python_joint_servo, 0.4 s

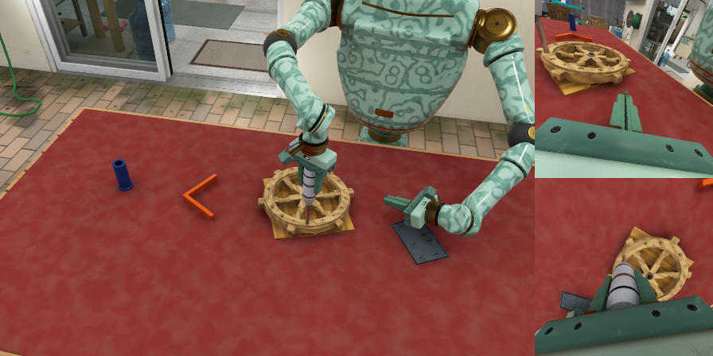R joints 99 12 -99 55 -115 100 -150, 613 -99 191, 0 0 -100, -30 -95 0, 37. L joints 56 34 -76 63 -61 85 -137, 450 94 54, -29 -92 -27, -95 30 0, 2. Torso joints 308. Base. Camera 1419 130 985, -67 -29 -68, -39 92 -1
right.servo_j([1.736, 0.203, -1.728, 0.968, -2.008, 1.750, -2.611])
right.gripper.move(0.037)
left.servo_j([0.972, 0.589, -1.335, 1.094, -1.069, 1.486, -2.393])
left.gripper.move(0.002)
torso.move(0.308)
base.move(0.000, 0.000, 0.000)

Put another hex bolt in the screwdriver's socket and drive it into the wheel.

right.servo_j([1.748, 0.204, -1.730, 0.971, -2.005, 1.762, -2.619])
right.gripper.move(0.027)
left.servo_j([0.972, 0.589, -1.335, 1.095, -1.069, 1.486, -2.393])
left.gripper.move(0.000)
